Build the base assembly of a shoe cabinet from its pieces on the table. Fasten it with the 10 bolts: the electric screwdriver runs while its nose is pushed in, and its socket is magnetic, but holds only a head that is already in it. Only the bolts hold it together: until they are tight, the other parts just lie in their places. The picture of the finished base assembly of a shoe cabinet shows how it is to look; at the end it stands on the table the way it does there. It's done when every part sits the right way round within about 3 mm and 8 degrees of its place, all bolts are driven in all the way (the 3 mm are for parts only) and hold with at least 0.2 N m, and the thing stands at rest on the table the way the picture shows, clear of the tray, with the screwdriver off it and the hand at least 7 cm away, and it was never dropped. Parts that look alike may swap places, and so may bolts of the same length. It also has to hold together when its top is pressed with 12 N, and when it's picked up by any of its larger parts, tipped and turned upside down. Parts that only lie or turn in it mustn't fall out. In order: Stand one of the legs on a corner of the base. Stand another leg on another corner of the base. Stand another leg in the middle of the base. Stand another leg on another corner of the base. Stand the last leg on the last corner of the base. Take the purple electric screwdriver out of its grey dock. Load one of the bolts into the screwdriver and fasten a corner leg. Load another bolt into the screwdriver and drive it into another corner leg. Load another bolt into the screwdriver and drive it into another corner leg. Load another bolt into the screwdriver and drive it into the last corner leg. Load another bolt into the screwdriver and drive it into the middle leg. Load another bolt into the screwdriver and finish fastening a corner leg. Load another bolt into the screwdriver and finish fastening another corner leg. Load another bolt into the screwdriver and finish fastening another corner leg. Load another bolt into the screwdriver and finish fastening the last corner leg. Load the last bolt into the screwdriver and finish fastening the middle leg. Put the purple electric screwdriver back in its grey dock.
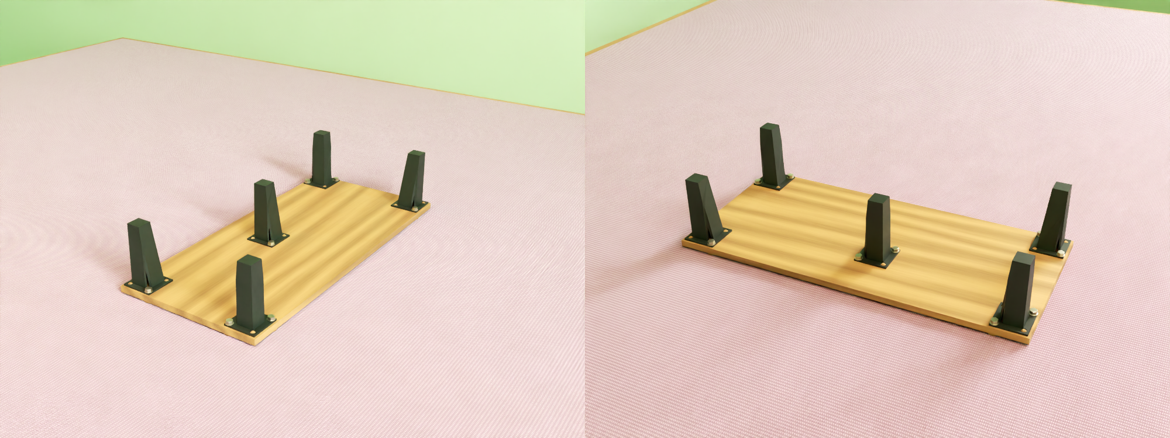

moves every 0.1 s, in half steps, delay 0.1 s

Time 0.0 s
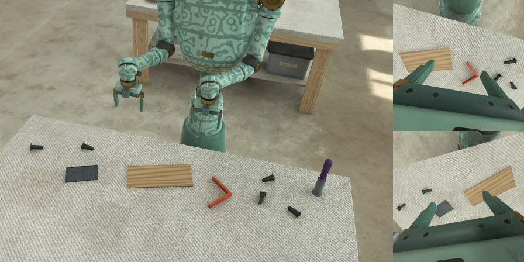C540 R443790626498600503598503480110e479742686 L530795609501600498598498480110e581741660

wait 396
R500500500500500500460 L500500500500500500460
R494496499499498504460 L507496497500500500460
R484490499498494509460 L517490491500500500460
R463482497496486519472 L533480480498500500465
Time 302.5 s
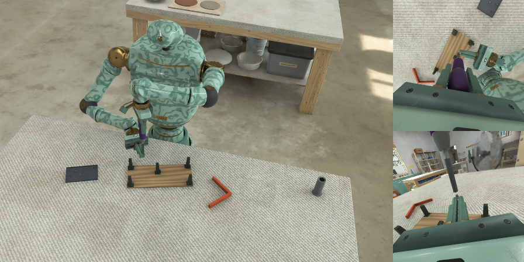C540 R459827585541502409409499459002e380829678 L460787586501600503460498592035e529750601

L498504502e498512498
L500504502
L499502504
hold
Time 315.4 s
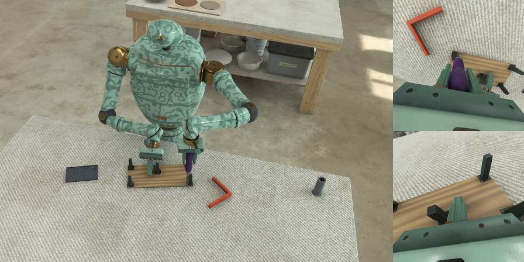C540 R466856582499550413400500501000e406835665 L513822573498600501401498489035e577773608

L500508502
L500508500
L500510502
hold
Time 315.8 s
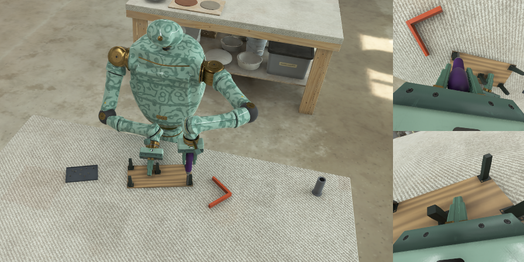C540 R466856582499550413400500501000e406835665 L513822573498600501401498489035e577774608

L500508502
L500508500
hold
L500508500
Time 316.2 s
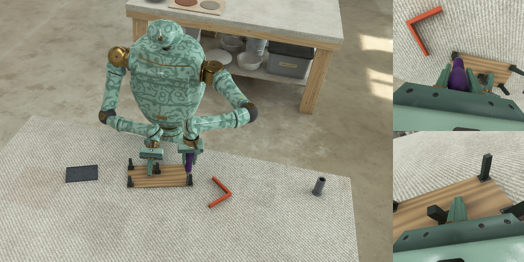C540 R466856583499550413400500501000e406835665 L513822573498600501401498489035e576774608

hold
hold
L500508500
hold
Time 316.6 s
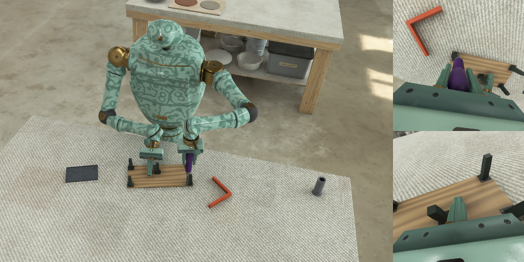C540 R466856583499550413400500501000e406835665 L513823573498600501401498489035e576774608

hold
L500508500
hold
hold
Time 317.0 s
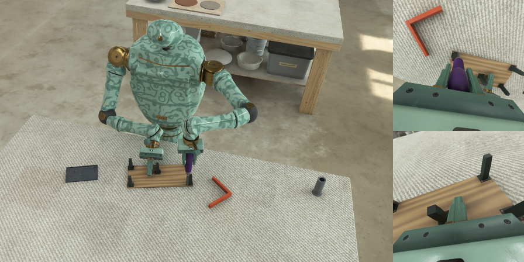C540 R466856583499550413400500501000e406835665 L513823573498600501401498489035e576774608

L500508500
L500508502
hold
hold
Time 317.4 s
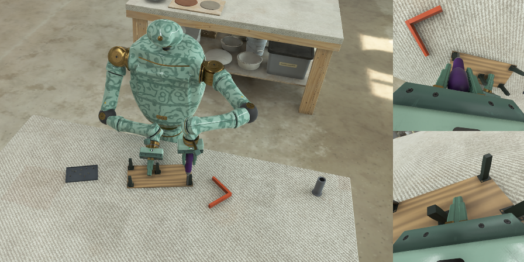C540 R466856583499550413400500501000e406835665 L513823573498600501401498489035e576774608

L500508500
hold
L502508500
hold
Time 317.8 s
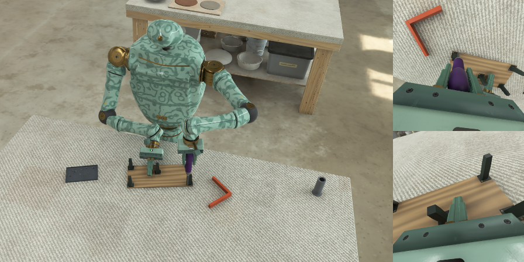C540 R466856583499550413400500501000e406835665 L513823573498600501401498489035e576774608

hold
hold
hold
hold
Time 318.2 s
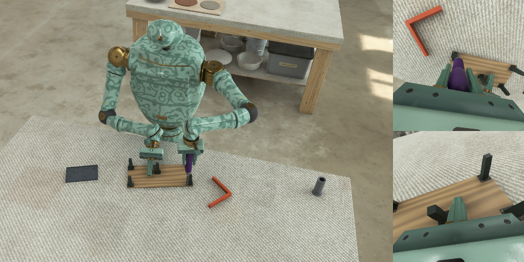C540 R466856583499550413400500501000e406835665 L513823573498600501401498489035e577774608

hold
hold
hold
hold
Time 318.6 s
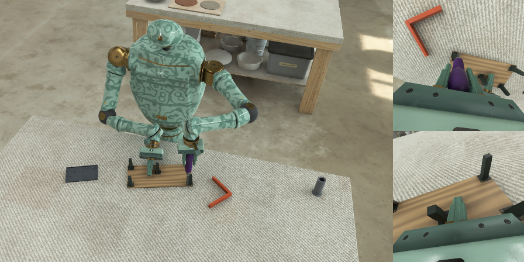C540 R466856583499550413400500501000e406835665 L513823573498600501401498489035e577774608

hold
hold
hold
hold
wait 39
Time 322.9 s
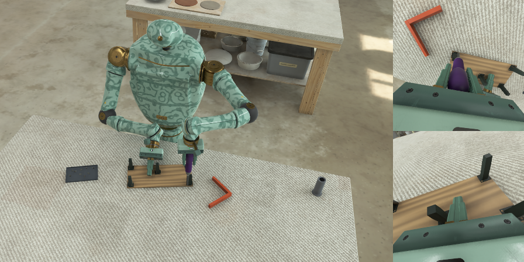C540 R466856583499550413400500501000e406835665 L513823573498600501401498489035e577774608

L500502500
L500496500
L500486500
L500474500
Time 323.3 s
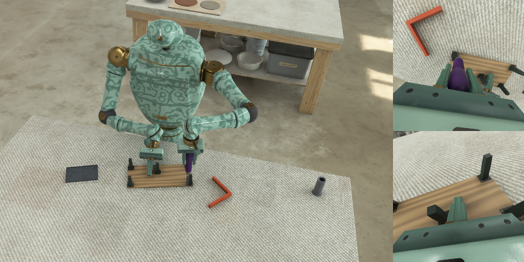C540 R467856582499550413400500501000e406835665 L513822573498600501401498489035e576774608

R498506502 L497452496
R499502504 L491440498500502500500
R499492506 L484436499500508500500
R498476509502500500500 L470436504500518500500
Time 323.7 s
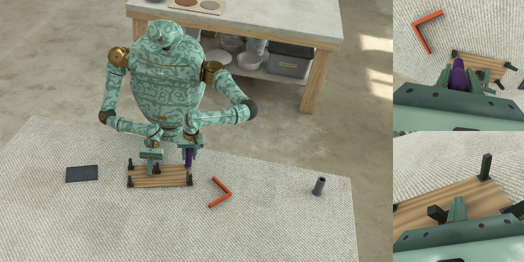C540 R466856583499551414400500501000e406835665 L511811572498600501400498491035e575767607

R489464508504504497514e492490487 L453442509500530500500
R474460505507510495509 L434450514500544500500
R455464498512520490500 L424460518500554500500
R433476492519530482500 L418464519500560500500
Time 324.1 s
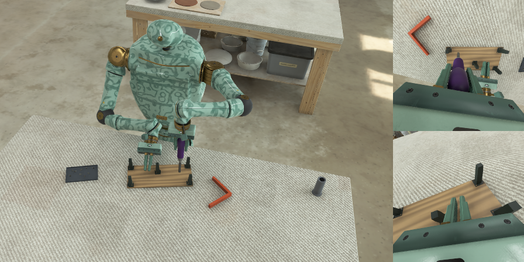C540 R461848584495555417401505509008e404833663 L499800575499600502402498522035e564759603

R418486487522538478500e477486488 L414468520500562500500
R412490486522542474500 L412468521500564502500
R410494488522548474500 L410466521500564502500
R409496493519552472500e481484487 L410462521498562502500e420474497
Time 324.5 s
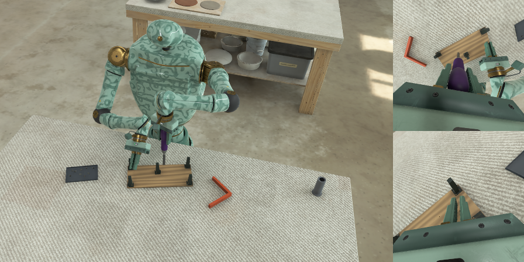C540 R442847581483570430410519540008e399830661 L480794579500600503423498564035e548752600

R409498495519556472500 L414464520498560500500
R414500498519556472500 L426468518500552500500
R418502499519558472500 L444474515500540502500
R419502503519560472500e481480483 L463480511498528502500
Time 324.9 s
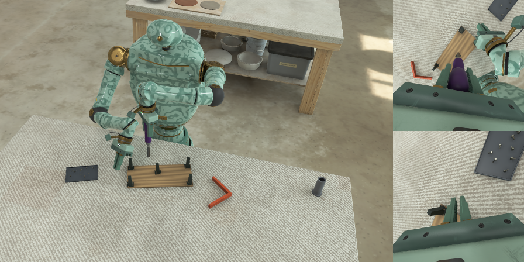C540 R423847581475583450440527576008e396827658 L464787583501600503453498588035e533746602

R423500504519560472500 L479488506498516500500
R428502507519560472500 L492492501500506500500
R434504508521560470500
R441506509522560467500 L502498502
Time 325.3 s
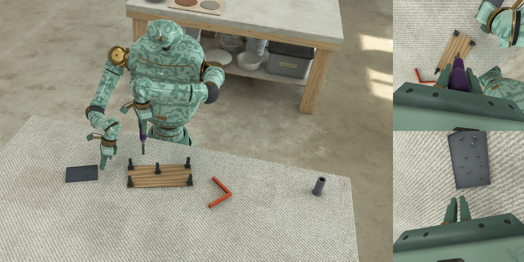C540 R408848583478594475486522596008e392823655 L461786583501600503460498592035e530745602

R447506508523556469500
R455508510521546472500e483478487
R465504509516536477500
R477502506510524486500
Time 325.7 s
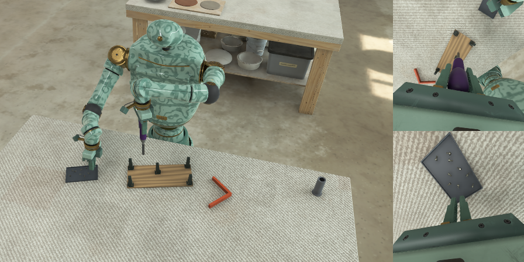C540 R399850585492599494522508597008e390819653 L461786583501600503460498592035e530745602

R489500504505514493500
hold
hold
R500498500500500500500
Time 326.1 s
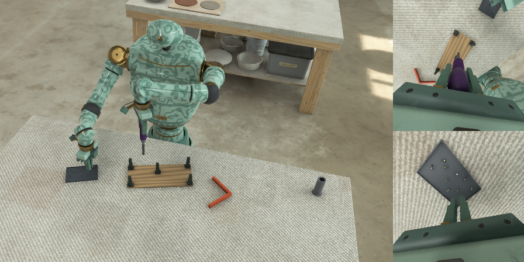C540 R397850585497600498531503595008e389818652 L461786583501600503460498592035e530745602

hold
hold
R500500502
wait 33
R500506502500502500500
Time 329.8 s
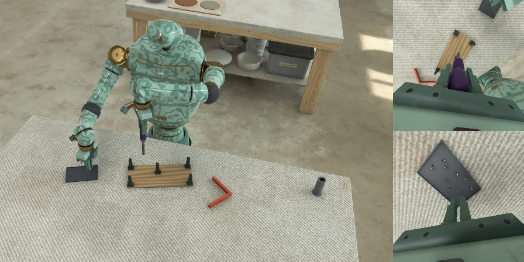C540 R397850585497600498531503595008e389818652 L461786583501600503460498592035e530745602

R500514500500504500500
R500524500500506500500
R500534502500508500500
R500536502500508500500
